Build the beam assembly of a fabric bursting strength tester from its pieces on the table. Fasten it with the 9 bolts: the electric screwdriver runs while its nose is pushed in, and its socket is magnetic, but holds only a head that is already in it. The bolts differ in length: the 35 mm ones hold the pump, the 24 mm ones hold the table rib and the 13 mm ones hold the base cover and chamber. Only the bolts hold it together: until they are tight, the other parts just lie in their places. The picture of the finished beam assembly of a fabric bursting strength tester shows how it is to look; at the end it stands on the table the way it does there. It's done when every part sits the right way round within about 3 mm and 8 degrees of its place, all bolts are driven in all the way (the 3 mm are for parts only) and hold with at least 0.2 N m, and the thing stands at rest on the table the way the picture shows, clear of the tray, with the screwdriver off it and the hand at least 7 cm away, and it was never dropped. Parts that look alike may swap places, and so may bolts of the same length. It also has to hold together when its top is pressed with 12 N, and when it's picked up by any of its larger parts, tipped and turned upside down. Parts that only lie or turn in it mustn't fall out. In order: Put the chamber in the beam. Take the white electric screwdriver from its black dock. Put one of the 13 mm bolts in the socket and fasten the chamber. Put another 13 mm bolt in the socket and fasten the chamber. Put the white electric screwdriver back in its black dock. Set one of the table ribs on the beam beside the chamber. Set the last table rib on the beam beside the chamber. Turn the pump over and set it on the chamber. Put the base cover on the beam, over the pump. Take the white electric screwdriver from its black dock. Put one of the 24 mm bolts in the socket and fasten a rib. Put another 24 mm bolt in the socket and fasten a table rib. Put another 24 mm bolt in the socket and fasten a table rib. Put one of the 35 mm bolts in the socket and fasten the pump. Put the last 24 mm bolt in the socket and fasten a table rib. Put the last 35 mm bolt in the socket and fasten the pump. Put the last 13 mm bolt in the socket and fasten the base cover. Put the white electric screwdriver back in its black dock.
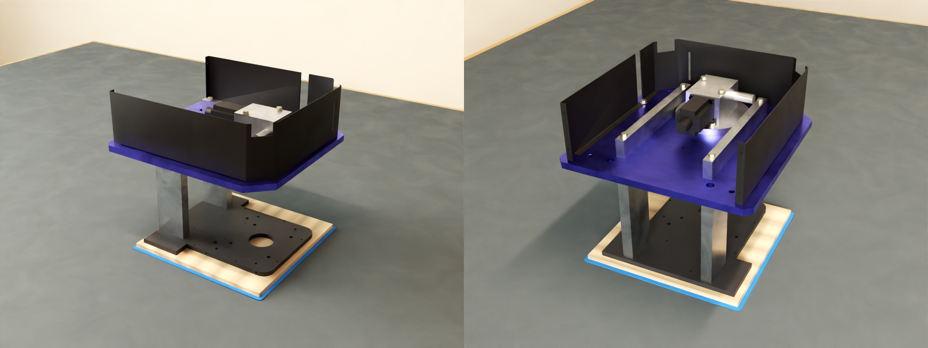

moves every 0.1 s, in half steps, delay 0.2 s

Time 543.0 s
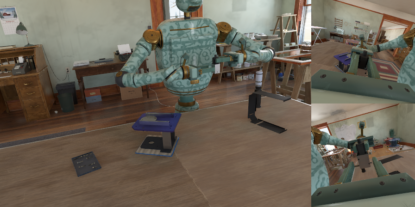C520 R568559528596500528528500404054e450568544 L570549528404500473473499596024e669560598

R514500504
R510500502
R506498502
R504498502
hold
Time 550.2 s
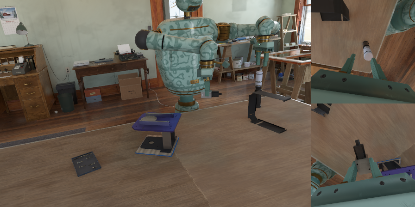C520 R555584497500600499471499404035e485516515 L645570560500600500472500596046e685524620

hold
hold
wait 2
B500495500
B500486500
B500477500
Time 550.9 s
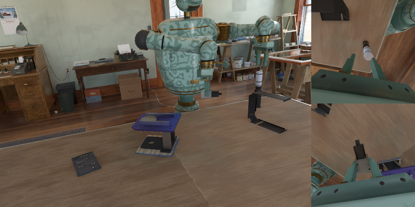C520 R554584497500600500471499404035e484516515 L644570560499600500473500596046e684524620

B500467500
B500458500
B500451500
B500445500
B500442501
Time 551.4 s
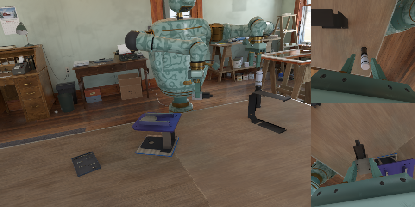C520 R535584491500600500471500404035e466516510 L625570555499600500473500596046e665524615

B500441501
B500440500
B500442500
B500447500
B500452500
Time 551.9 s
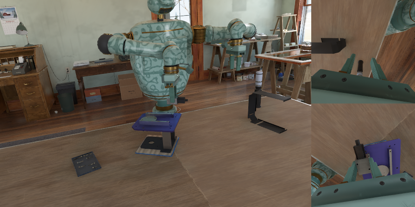C520 R507585484500600500471500404035e435516501 L597569547500600500472500596046e634524606

B500460500
B500469500
B500478500
B500489500
hold
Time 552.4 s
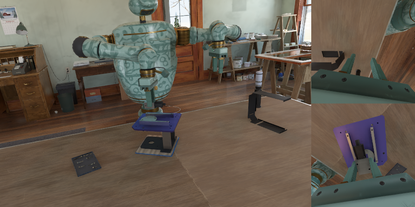C520 R485585478500600500472500404035e415516496 L575569541500600500472500596046e615524601

hold
hold
hold
hold
hold
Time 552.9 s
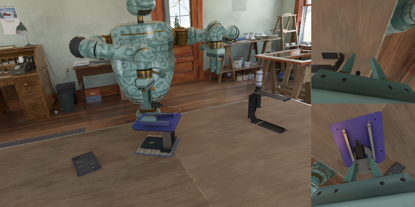C520 R484585477500600500472500404035e415516496 L574569541500600500472500596046e614524601

hold
hold
hold
hold
hold
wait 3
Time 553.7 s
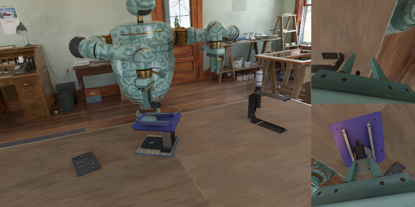C520 R484585477500600500472500404035e415516496 L574569541500600500472500596046e614524601

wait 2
R500500502
R500506502
R502512502
R502520502
R500528502
R500534502
R500534502
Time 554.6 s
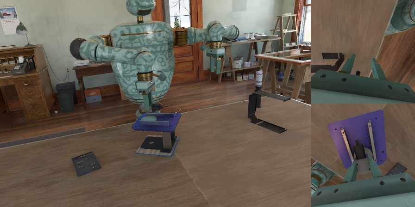C520 R485591477500600500471500404035e415519496 L574569541500600500472500596046e614524601

R500526502
R500512502
R500504502
hold
hold
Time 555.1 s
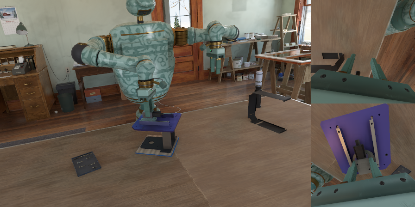C520 R485596478500600500472500404035e416523495 L574569541500600500472500596046e614524601

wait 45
R500498500500498500500
R500500498
R498502498500498500500
R498504500500498500500
R500504502
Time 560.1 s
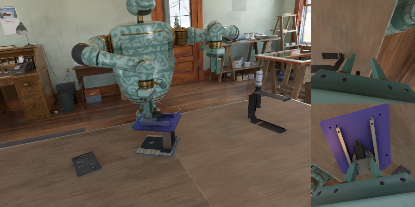C520 R485596477500600500472500404035e416524495 L574569541500600500472500596046e614524601

R500502502
R500502502
hold
R498500500
R498500498
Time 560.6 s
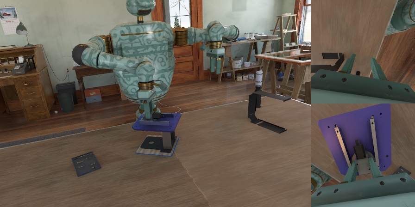C520 R485598477500600500473500404035e416525496 L574569541500600500472500596046e614524601

R500500500
R502502502
R502502504
R500500504
R498498504
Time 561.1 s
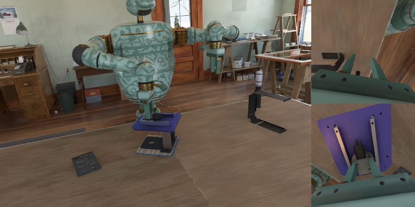C520 R485599477500600500473500404035e417525496 L574569541500600500472500596046e614524601

hold
R496498502
R496498500
R496500500
hold
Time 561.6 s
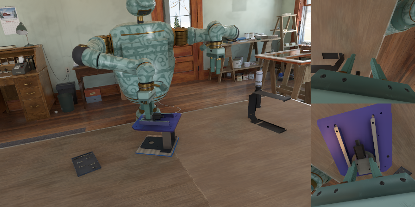C520 R485599477500600500473500404035e416525496 L574569541500600500472500596046e614524601

R496502502
hold
hold
hold
hold
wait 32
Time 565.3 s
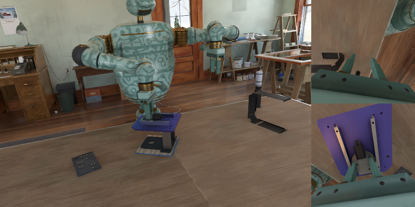C520 R485599477500600500473500404035e416525496 L574569541500600500472500596046e614524601

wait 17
R496502502500500502515
R496502502500500502510
hold
hold
hold
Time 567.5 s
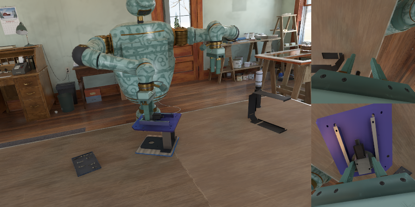C520 R484599478500600500473500404045e416525496 L574569541500600500472500596046e614524601

hold
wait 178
R498496500 L502504498502500496500
R498490500 L506510494504498492497
R500480500 L512520486508496484507
R500470500 L520532478512496474490
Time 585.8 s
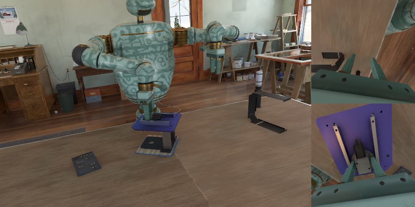C520 R484598478499600500473500404045e416525496 L575571540504600503471499596043e614524599

R492456502 L528542470516494466494
R482444506 L534550464520492458495
R468438510 L536550462520492454500
R450440518 L536548460520492452495
R432446524 L536548460520492452500e454496404
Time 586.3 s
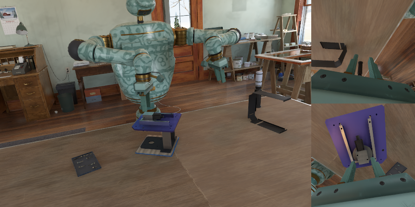C520 R480586479500600499473499404045e411517496 L583583532533592519465493593031e609527578

R416458526502500500500 L536550460518494454500e446492406
R406466528 L538550462518494452500e436496408
R402472532 L536546464518496452500e428508412
R402476532 L538544466516496452500
R402480532 L542546468514496454503
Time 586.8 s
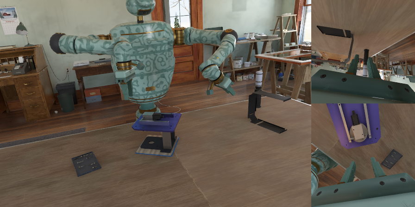C520 R455574487500600499473499404045e387510503 L594598520570560540455494589026e593528553

R402482532 L542542476512498458500
R400484532 L542534486512500464495
R406488532 L538524496508500474500
R418494530 L530518504504500486500
R436496524 L522512508502502494500
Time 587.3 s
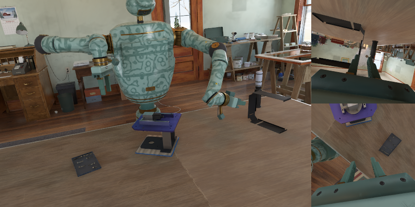C520 R432570494501600499473500404045e363512520 L605607516583531547451500587024e576543543

R454498518 L514506508500502498500
R474500510 L508502504
hold
hold
hold
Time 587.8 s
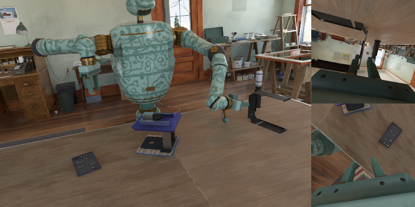C520 R421569498500600500473500404045e355515530 L608609517584528546452500587024e577545544

hold
hold
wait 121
L504502502
L510504506
L516504510
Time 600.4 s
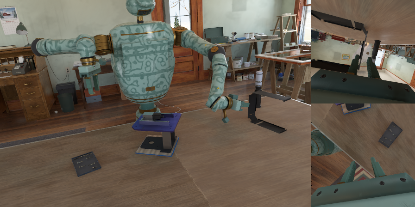C520 R421569498500600500473500404045e355514529 L609609517584528546452500588024e577546544

L520506512
L524506512
L526506514
L524506514
L522506512
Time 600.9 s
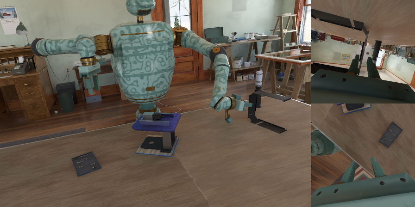C520 R421569498500600500473500404045e355514529 L614611520584528546452500587024e580547547

L516504508
L512504508
L510502506
L508500504
L506500502
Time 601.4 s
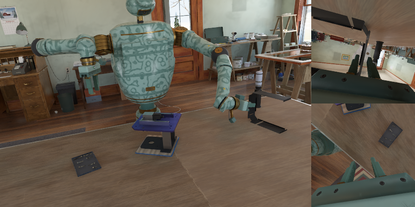C520 R421569498500600500473500404045e355514529 L619612522584528546452500587024e583548549

hold
L500500502
L500500502500500500476
hold
hold
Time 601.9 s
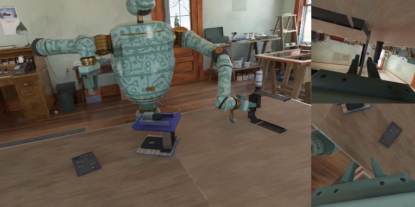C520 R421569498500600500473500404045e355514529 L620612523584528546452500587006e583548550

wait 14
L500498500
L500494500
L500488500
L500478500
L498468500
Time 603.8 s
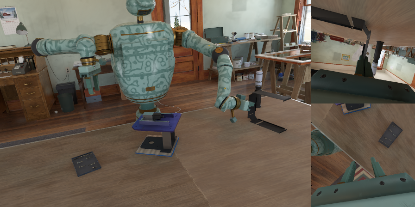C520 R421569498500600500473500404045e355514529 L620611522584528546452500588001e584547550

L494458500496500500500
L488446498492500504500
L474436494488498508500
L460432490482496510500
L444434486476496512500
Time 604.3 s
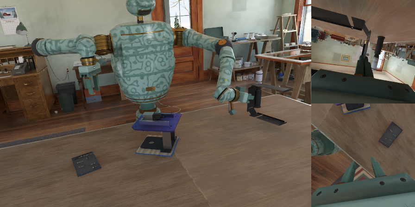C520 R421569498500600500473500404045e355514529 L615597521583535544452504587001e589534550

L426440480474496516500
L414448478474494516500
L406456476474492516500e482448486
L400460476474492518500
L400468476474492518500
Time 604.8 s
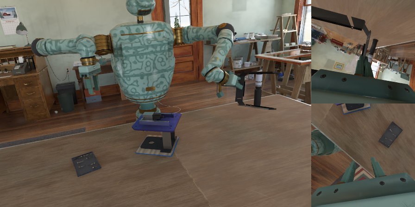C520 R421569498500600500473500404045e355515529 L596584516575555537447517583001e588516548

L400470476474492518500
L396472477474492520500e472472484
L392474477474490520500
L392474477474490520500
L392478473474490520500e466486480
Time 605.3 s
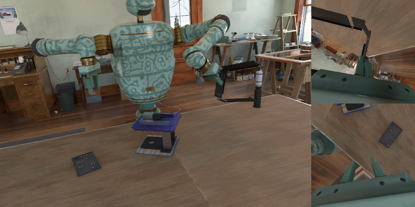C520 R421569498500600500473500404045e355514529 L565575509560576525436526572001e580506543

Re498500502 L392482473476490520500
L394484473476490522500
L392484473476490522500
L390490473476490522500
L392490473478490522500e462508480
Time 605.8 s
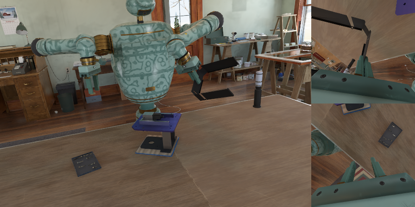C520 R421569498500600500473500404045e355514529 L539571502544589513426528561001e570503538

Re498500502 L390490471478488524500
L388492471478488524500
L388496471478488524500
L386506473478488526500
L388508471480488526500
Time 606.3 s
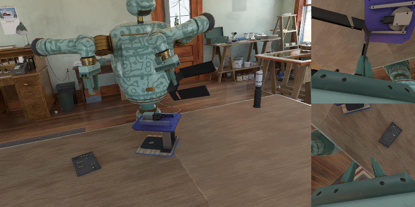C520 R421569498500600500473500404045e355514529 L509569494524597498414522547001e557505533

L390512473480488526500
L394520475480488526500e454540486
L404532478480488526500
L418544482482490524500
L434554484486492522500
